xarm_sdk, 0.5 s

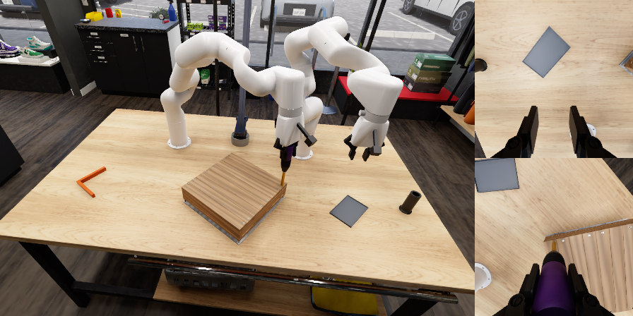R 415 207 266, 9 10 -99, 69 -73 -1, 36. L 378 469 258, 0 0 -100, 0 -100 0, 40. Camera 1147 87 807, -78 -7 -63, -11 99 3
right.set_servo_cartesian([414.8, 206.7, 266.0, -179.4, -7.8, 43.2])
right.set_gripper_position(343)
left.set_servo_cartesian([378.0, 469.5, 258.3, 179.9, 0.3, -0.2])
left.set_gripper_position(382)

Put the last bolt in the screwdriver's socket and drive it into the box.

right.set_servo_cartesian([413.3, 205.8, 256.9, -179.6, -7.3, 43.2])
right.set_gripper_position(0)
left.set_servo_cartesian([378.0, 469.4, 258.1, 179.9, 0.3, -0.2])
